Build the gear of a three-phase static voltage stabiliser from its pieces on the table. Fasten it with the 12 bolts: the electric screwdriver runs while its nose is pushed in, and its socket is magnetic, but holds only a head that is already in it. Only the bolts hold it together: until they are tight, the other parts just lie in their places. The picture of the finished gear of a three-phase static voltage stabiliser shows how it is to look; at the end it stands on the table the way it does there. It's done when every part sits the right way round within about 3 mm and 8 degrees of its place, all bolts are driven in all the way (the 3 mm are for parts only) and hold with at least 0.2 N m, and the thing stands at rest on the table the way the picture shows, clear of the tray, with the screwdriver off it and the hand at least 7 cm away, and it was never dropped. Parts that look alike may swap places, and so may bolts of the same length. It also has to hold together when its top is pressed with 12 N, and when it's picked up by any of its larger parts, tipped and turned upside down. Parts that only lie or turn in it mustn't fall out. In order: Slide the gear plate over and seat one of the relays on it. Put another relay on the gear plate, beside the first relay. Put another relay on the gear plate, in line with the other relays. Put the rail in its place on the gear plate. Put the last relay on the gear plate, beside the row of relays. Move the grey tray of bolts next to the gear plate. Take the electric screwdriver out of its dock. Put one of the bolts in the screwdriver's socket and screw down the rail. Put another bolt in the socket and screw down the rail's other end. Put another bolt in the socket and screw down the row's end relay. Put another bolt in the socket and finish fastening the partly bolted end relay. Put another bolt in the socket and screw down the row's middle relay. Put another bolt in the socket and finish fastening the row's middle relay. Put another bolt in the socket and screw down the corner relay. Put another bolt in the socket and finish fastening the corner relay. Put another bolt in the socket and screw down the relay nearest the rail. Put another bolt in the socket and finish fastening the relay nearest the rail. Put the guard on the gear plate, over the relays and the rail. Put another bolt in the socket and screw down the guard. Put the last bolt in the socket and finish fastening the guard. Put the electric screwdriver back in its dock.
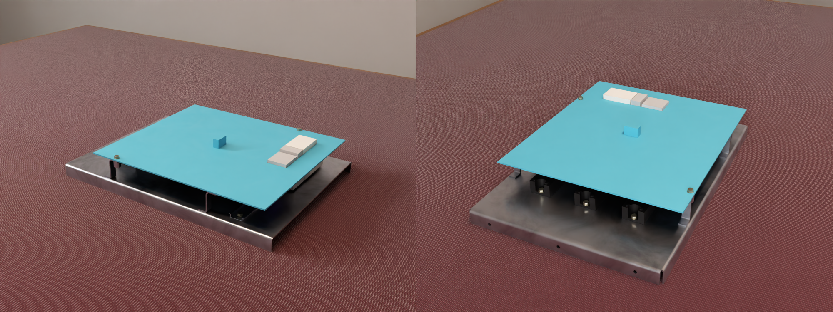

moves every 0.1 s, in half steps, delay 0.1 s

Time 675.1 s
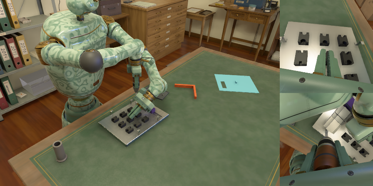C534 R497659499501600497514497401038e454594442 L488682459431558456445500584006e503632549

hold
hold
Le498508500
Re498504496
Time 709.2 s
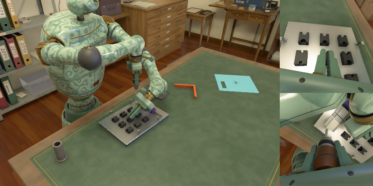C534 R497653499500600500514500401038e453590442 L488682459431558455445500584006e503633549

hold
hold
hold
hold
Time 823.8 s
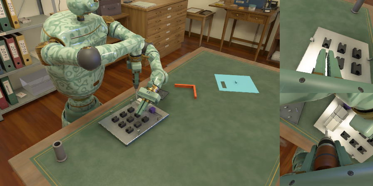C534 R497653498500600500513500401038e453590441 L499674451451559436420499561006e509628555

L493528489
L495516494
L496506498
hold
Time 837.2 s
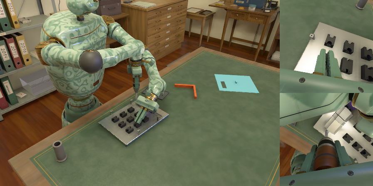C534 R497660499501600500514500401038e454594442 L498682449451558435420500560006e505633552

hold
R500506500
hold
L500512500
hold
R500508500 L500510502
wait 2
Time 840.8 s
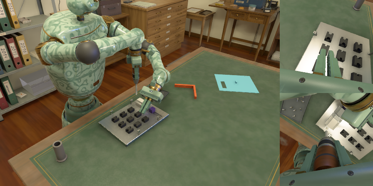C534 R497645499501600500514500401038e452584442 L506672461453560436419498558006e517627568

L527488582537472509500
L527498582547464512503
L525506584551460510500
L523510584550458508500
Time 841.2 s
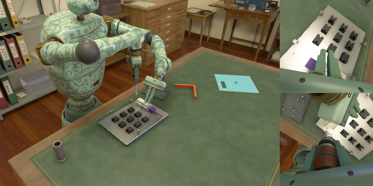C534 R497645499501600500514500401038e452584443 L512670479462575446408478533007e523615580

L523512586548454504500
L525514590546450502500
L525518590544450500500
L525522588542448497500
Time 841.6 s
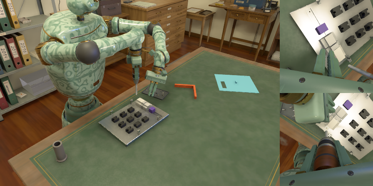C534 R497645499501600500514500401038e452584443 L518673498476590464405471490007e525604588

L523520588541446493500
L521518590539446491500
L519522588537446489500e497464510
L520528580533452489500
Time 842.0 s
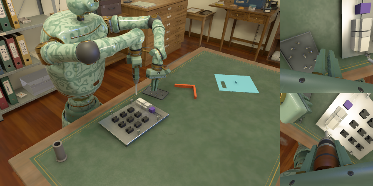C534 R497645499501600500514500401038e452584443 L523678517492599485417485446007e525596593

L514536555523466490500
L508544531515480493500
L503536514
L502520504
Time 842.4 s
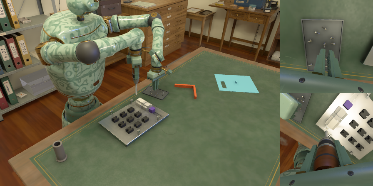C534 R497645499501600500514500401038e452584443 L526686527500600499431499428007e525597592

L498510502
hold
hold
hold
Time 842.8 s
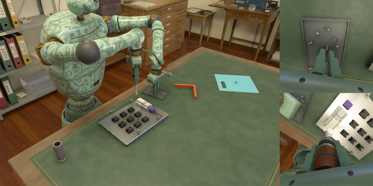C534 R497645499501600500514500401038e452584443 L526688528500600500431500428007e525598591

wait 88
L494496504500498500500
L487494509
L489494507
hold
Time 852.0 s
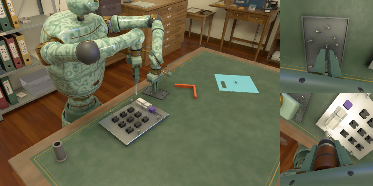C534 R497645499501600500514500401038e452584443 L525687529500600500432500427007e525598593

hold
hold
hold
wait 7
L492500505
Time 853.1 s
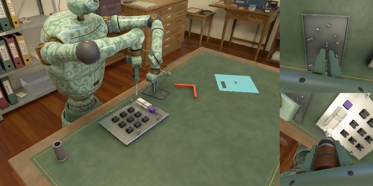C534 R497645499501600500514500401038e452584443 L525687529500600500432500427007e525598592

L485500509
L487500507
hold
L498498502
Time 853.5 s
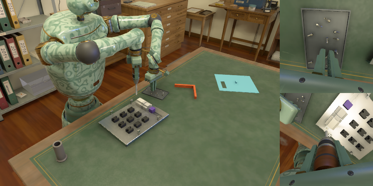C534 R497645499501600500514500401038e452584443 L523688530500600500432500427007e525597593

hold
hold
hold
hold
L498500500
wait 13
L500490500
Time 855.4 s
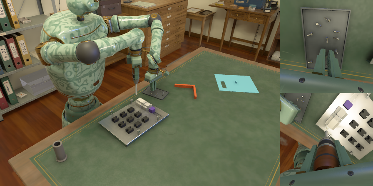C534 R497645499501600500514500401038e452584443 L522688530500600500432500427007e525597594

L500478502500500500510
L498464504500504500500
L498452504498508502537
L500460504494518502500
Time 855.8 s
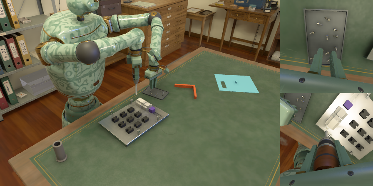C534 R497645499501600500514500401038e452584443 L522680530499600499429499429047e525593596

L500480504492530503535
L500492504492538503500
L500496502490540503526
L500498504488544503500
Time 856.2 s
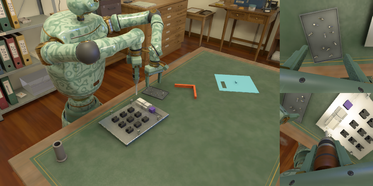C534 R497645499501600500514500401038e452584443 L523678531496600493413493451105e525593601

L500500506486548503505
L499500508484552501500
L497498508480558498500
L497498508478562498500
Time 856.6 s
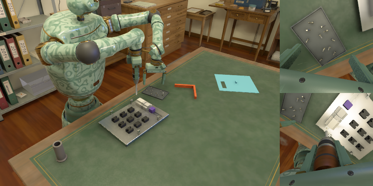C534 R497645499501600500514500401038e452584442 L523678533490598483401488491110e524595609

L499498508476564496500e495510534
L499498508476564494500
L499496508476560494500
L500496506480546494500
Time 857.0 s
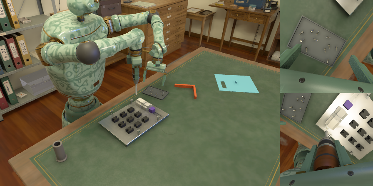C534 R497645499501600500514500401038e452584442 L523677534482594472408495539110e523598616

L500498504486532495500
L498500502492516497500
L498500500
hold
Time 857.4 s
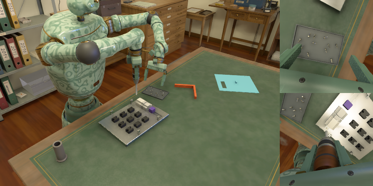C534 R497645499501600500514500401038e452584442 L523677535480593468415500553110e523599619

hold
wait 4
L500498500500502500500
hold
hold
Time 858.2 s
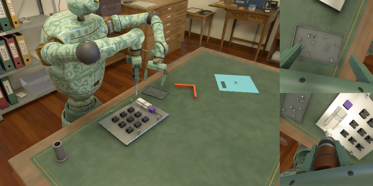C534 R497645499501600500514500401038e452584442 L523677535480593468416500554110e523599618

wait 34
L498496500
L498486500
L498472500500498500500
L498456502502496500500
L500450500504488502474
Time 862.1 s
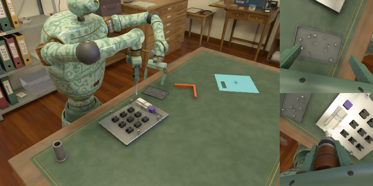C534 R497645499501600500514500401038e452584442 L523673535480593468415500553110e522597619

L502464496507472507500
L507482493513456509460e501478484
L511492491517446511471
L511496491517440511471
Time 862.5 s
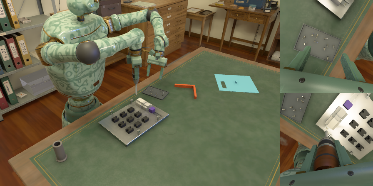C534 R497645499501600500514500401038e452584442 L524667533483594471405492529055e522592617

L511502491517438511500
L511504491517438511485
L511506491517436511500
L511508491517434509495
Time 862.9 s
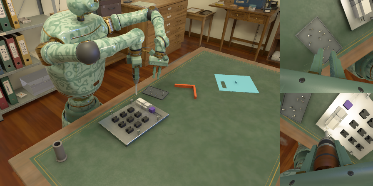C534 R497645499501600500514500401038e452584443 L527667531487596477404482480014e523591611

L511510493515434507500
L510510495515436507500e502492474
L510512495515436507500
L511512493514434505500
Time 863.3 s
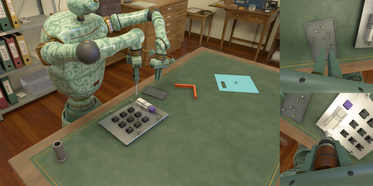C534 R497645499501600500514500401038e452584443 L529670529490598483427481434008e524590605

L511514491512434503500
L511514491512434501500
L509516491512434501500
L509518491512434501500
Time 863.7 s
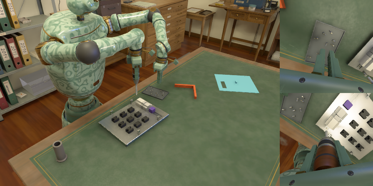C534 R497645499501600500514500401038e452584443 L532673527495599489469488406008e524591599

L511518493510434499500
L511518493510434499500
L511522491510436499500e501506466
L511526493508446499500
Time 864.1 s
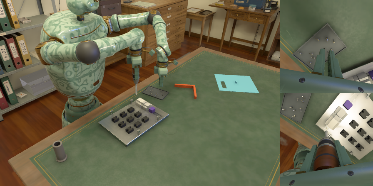C534 R497645499501600500514500401038e452584443 L535678525498600496520497402008e525593592

L506532496506464498500
L500536498502480498500
L500530500
L500518500
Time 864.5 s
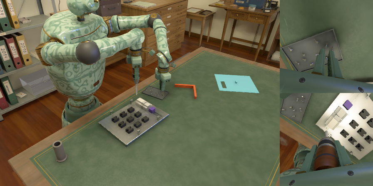C534 R497645499501600500514500401038e452584442 L536686525500600500543500410008e525598588

L498508500500500500500
hold
hold
L500498502
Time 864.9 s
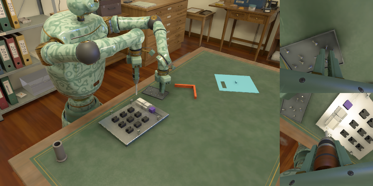C534 R497645499501600500514500401038e452584442 L536687524500600500543500410008e525599588

hold
hold
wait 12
L498502500
L498508502
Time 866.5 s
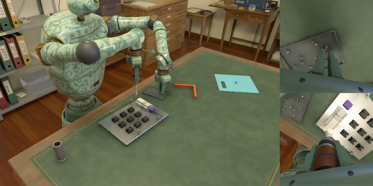C534 R497645499501600500514500401038e452584442 L536688525500600500543500410008e525599588

L498510502
L498510502
L496508502
L498508502
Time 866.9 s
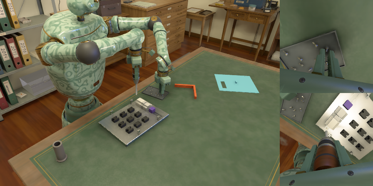C534 R497645499501600500514500401038e452584442 L536690525500600500543500410008e525600588

L498508502
L498506500
L500504500
L500502500
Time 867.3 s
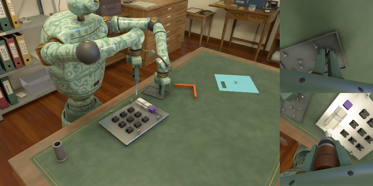C534 R497645499501600500514500401038e452584442 L535692525500600500543500410009e525601588

hold
L500500500500500500491
hold
hold
hold
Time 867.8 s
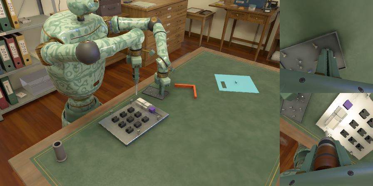C534 R497645499501600500514500401038e452584442 L536692525500600500543500410002e525601587

hold
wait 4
R500492504500502500500 L498496502
R501480508500508500500 L500488500
R502466520500522500500 L500474500
